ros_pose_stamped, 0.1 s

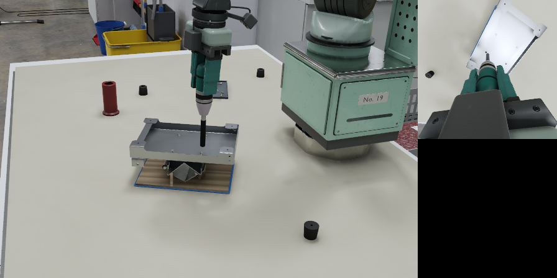R 379 86 227, 7 1 -100, 27 -96 1, 35. Camera 674 1009 591, -28 -85 -45, -95 31 2
pose: {position: {x: 0.3788, y: 0.0862, z: 0.2272}, orientation: {x: -0.990, y: -0.136, z: -0.037, w: 0.001}}
gripper: {position: 0.0354}

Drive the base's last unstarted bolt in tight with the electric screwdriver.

pose: {position: {x: 0.3740, y: 0.0791, z: 0.2292}, orientation: {x: -0.978, y: -0.205, z: -0.045, w: -0.002}}
gripper: {position: 0.0002}
